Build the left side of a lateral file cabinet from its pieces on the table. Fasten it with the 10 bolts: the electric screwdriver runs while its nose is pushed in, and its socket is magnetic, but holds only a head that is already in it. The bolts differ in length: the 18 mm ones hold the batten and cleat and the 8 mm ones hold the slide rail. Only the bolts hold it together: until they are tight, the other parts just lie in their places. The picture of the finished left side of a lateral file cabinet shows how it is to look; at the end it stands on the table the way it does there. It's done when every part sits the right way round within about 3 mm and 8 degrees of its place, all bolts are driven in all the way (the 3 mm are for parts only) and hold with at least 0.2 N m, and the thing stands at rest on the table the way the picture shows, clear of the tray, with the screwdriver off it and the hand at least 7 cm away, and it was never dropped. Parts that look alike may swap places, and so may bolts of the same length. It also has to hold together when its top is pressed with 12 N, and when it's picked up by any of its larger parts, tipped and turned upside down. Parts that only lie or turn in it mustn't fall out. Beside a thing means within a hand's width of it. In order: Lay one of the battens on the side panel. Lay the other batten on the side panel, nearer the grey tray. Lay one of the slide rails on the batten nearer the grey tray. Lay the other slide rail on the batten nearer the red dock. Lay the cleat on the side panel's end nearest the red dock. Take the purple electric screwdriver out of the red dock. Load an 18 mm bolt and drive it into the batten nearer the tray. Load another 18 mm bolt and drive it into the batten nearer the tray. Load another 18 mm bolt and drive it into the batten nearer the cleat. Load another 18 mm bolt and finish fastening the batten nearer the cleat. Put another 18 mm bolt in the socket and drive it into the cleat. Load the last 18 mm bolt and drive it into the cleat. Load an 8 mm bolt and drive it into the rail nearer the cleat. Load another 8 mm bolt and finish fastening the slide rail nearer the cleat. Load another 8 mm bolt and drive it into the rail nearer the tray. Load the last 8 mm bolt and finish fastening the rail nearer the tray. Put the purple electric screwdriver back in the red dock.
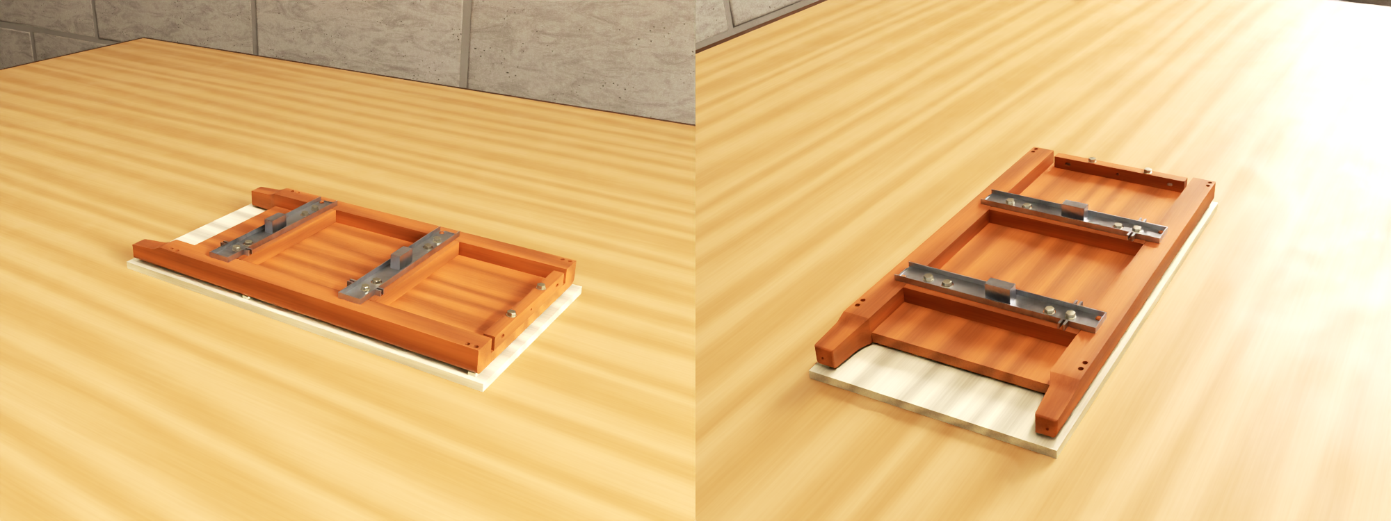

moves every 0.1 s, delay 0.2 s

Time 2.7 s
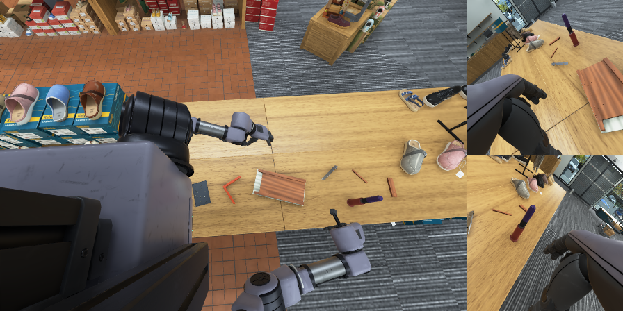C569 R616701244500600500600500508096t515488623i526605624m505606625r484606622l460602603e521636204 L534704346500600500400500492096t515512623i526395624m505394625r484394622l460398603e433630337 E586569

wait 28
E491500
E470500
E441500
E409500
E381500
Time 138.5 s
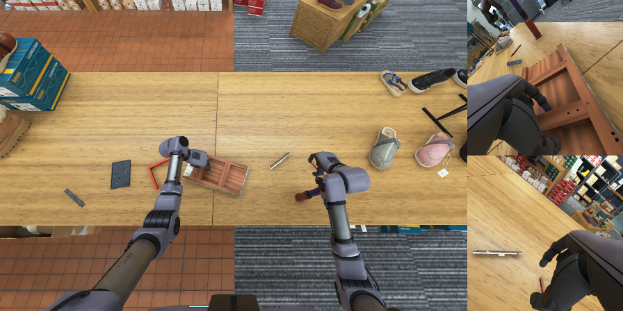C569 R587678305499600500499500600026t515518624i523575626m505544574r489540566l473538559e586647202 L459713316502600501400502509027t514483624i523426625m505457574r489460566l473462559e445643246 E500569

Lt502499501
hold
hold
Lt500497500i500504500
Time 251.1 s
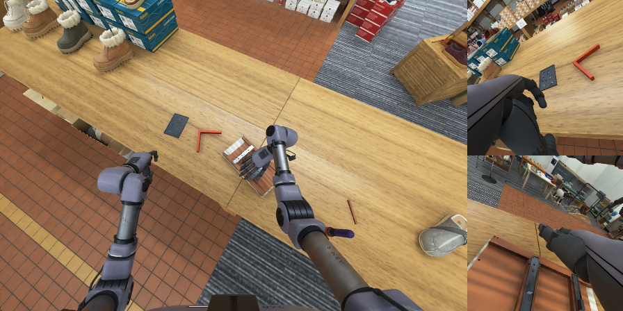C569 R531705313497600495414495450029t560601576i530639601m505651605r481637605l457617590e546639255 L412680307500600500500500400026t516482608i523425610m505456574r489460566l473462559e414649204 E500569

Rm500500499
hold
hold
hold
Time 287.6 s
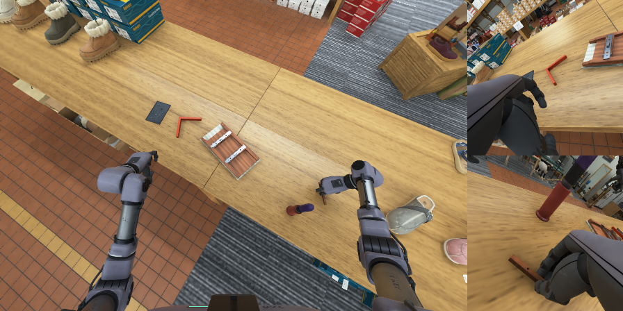C569 R611717285500600500401500485004t515536624i521555625m505554625r488543556l472541551e600635228 L411678306500600500500500400026t516482608i523425610m505456574r489460566l473462559e413647202 E500569

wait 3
Rt501511496
hold
hold
R498494502500501500500
R496483504500503500500t501511497
R492474507500508500500
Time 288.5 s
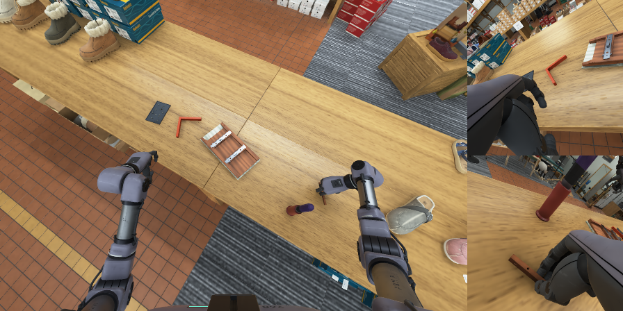C569 R611717285500600500401500485004t515536624i521555625m505554625r488543556l472541551e600635228 L411678306500600500500500400026t516482608i523425610m505456574r489460566l473462559e413647202 E500569

R488471511500514500500
R483472514500517501500
R482475515500518502500
R482477515500519501500
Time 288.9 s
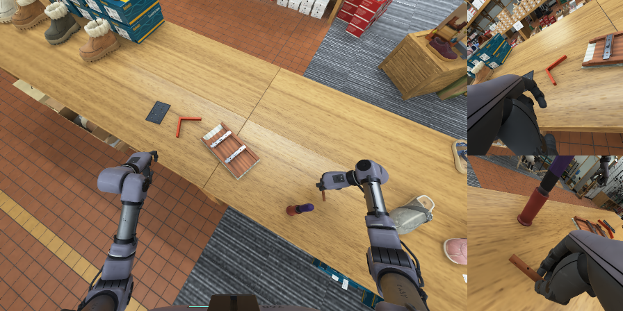C569 R607706289500600500400500500004t515536624i521555625m505554625r488543556l472541551e605634221 L411678306501600500500500400026t516482608i523425610m505456574r489460566l473462559e413647202 E500569

R484479515500519501500
R483480515501519501500
R483481515501519501500
R483482514501518501500
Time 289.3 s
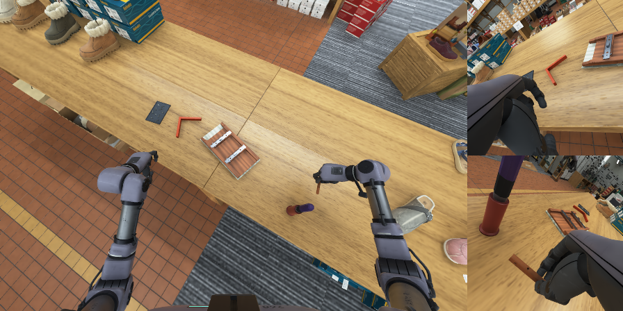C569 R599696295499600500404499528004t515536624i521555625m505554625r488543556l472541551e608633215 L411678306500600500500500400026t516482608i523425610m505456574r489460566l473462559e413647202 E500569

R482482514501518501500
R482484513500518501500
R483486513500518501500i500495498
R487490511501514500500
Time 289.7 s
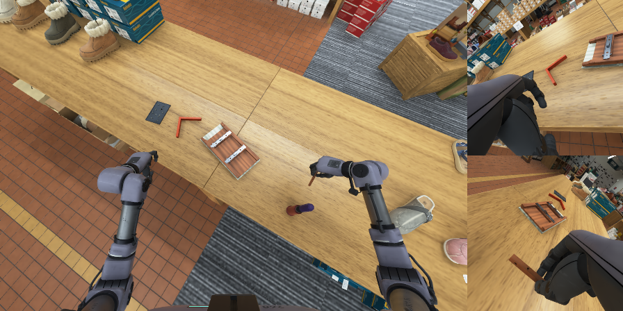C569 R591688302498600501415498553004t515536624i521555625m505554625r488543556l472541551e608633211 L411678306500600500500500400026t516482608i523425610m505456574r489460566l473462559e413647202 E500569

R491494508501509500500
R494498505500505500500
R497500503500502500500
R499501501
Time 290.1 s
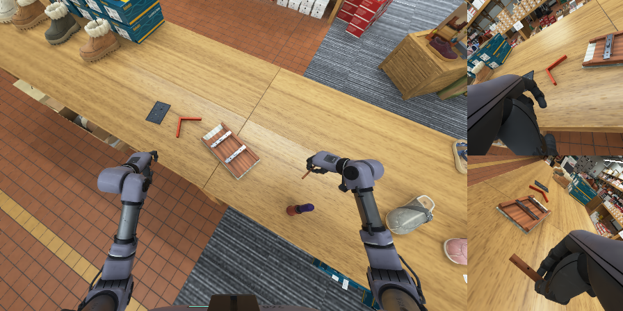C569 R586684306498600502426497568004t515536624i521555625m505554625r488543556l472541551e604637210 L411678306500600500500500400026t516482608i523425610m505456574r489460566l473462559e413647202 E500569

hold
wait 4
Rt500511496
B500502500
B500512500
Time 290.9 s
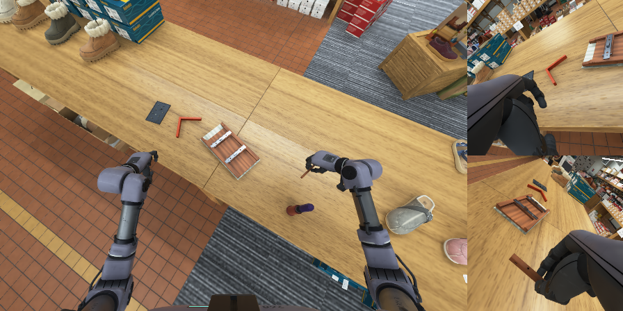C569 R586684306498600502427497568004t515536624i521555625m505554625r488543556l472541551e602638210 L411678306500600500500500400026t516482608i523425610m505456574r489460566l473462559e413647202 E500569

B501527500
B501542500
B501550499
B501552499
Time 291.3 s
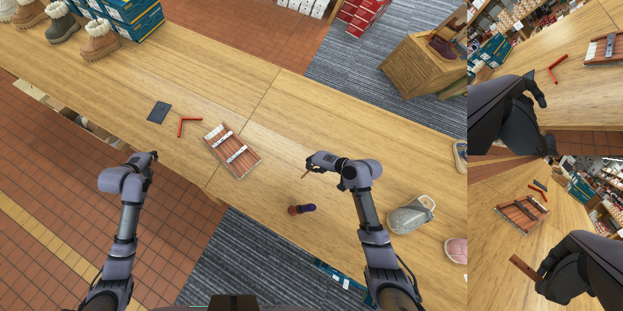C569 R588685307498600502427497568003t515536624i521555625m505554625r488543556l472541551e603638211 L413679307501600500500500400026t516482608i523425610m505456574r489460566l473462559e414648203 E500569

B501546499
B500533500
B500516500
hold
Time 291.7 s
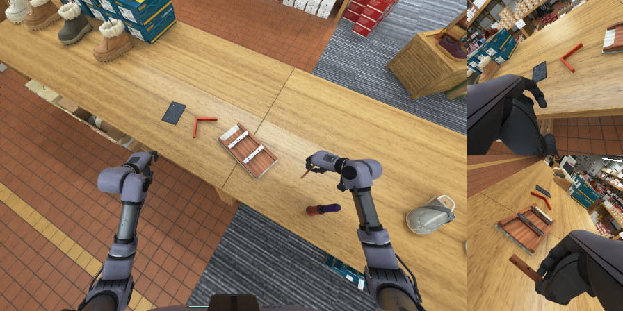C569 R582685307498600502426497567003t515536624i521555625m505554625r488543556l472541551e600638210 L407678305500600500501500400026t516482608i523425610m505456574r489460566l473462559e411647201 E500569

hold
hold
hold
Rt501511497
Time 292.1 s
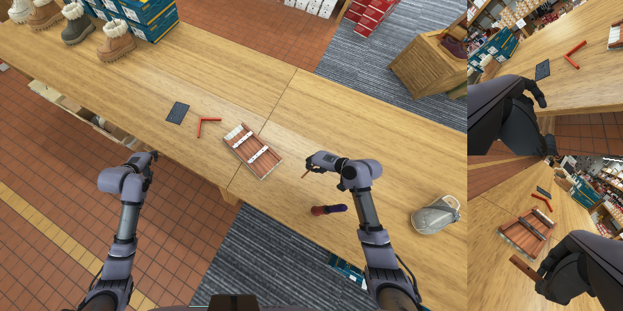C569 R588684305498600502428497569003t515536624i521555625m505554625r488543556l472541551e603637208 L413678307501600500499500400026t516482608i523425610m505456574r489460566l473462559e413646203 E500569

hold
hold
hold
hold
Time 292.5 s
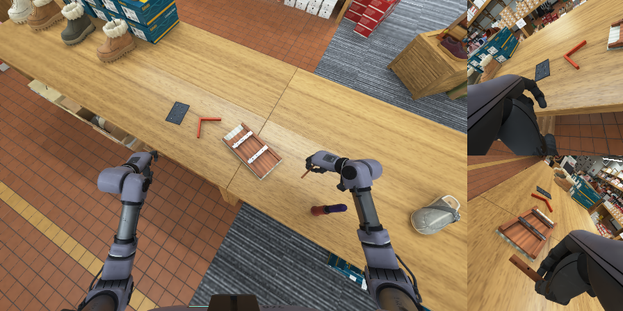C569 R587684305498600502428497569004t515536624i521555625m505554625r488543556l472541551e602637208 L412678306500600500499500400026t516482608i523425610m505456574r489460566l473462559e413646203 E500569

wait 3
R497501501
R488504504
R477507507
R467510511t502511496
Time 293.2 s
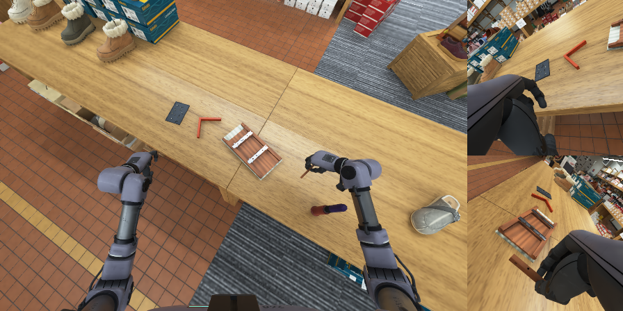C569 R586684305498600502428497569004t515536624i521555625m505554625r488543556l472541551e602637208 L412678306500600500499500400026t516482608i523425610m505456574r489460566l473462559e413646203 E500569

R462513513
R459514514
R459516513
R460517512
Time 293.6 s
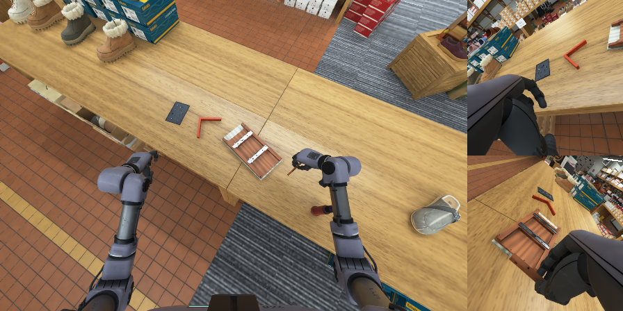C569 R572689310498600502428497569003t515536624i521555625m505554625r488543556l472541551e586645214 L412678306500600500499500400026t516482608i523425610m505456574r489460566l473462559e413646203 E500569

R462518511t501511497
R466520510
R473519508
R483515505
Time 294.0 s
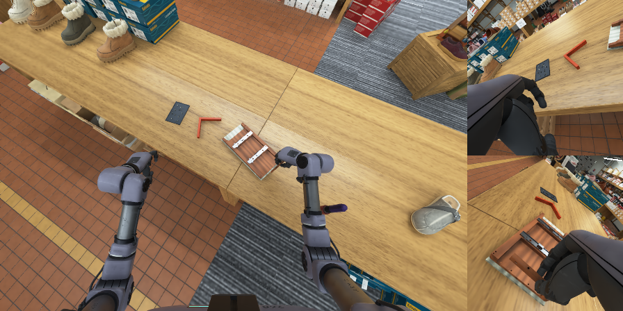C569 R555697316498600502428497569003t515536624i521555625m505554625r488543556l472541551e565650220 L412678306500600500499500400026t516482608i523425610m505456574r489460566l473462559e413646203 E500569

R492511503
R497506502t500511496
R499503500
Rm500494497
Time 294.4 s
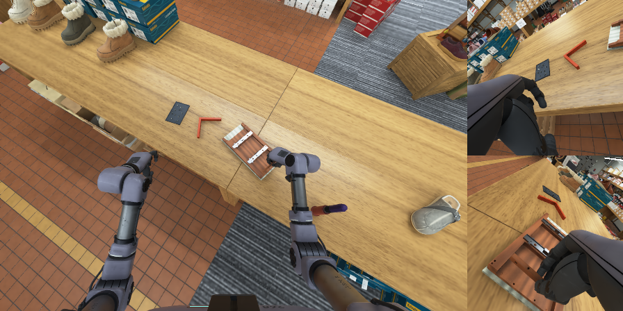C569 R548703318498600502428497569003t515536624i521555625m505554625r488543556l472541551e556650223 L412678306500600500499500400026t516482608i523425610m505456574r489460566l473462559e413646203 E500569

hold
R501500500
hold
hold
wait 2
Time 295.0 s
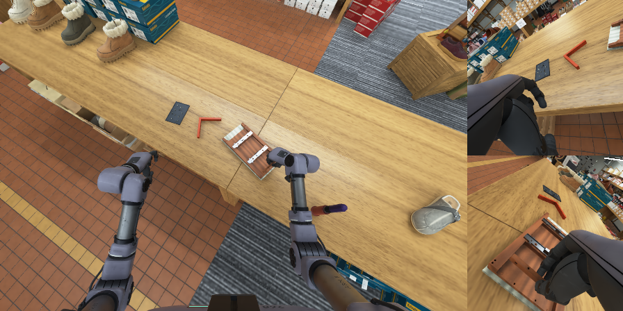C569 R548704318498600502428497569003t515536624i521555625m505554625r488543556l472541551e556650223 L412678306500600500499500400026t516482608i523425610m505456574r489460566l473462559e413646203 E500569

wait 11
Rt501511497
hold
hold
hold
hold
hold
hold
hold
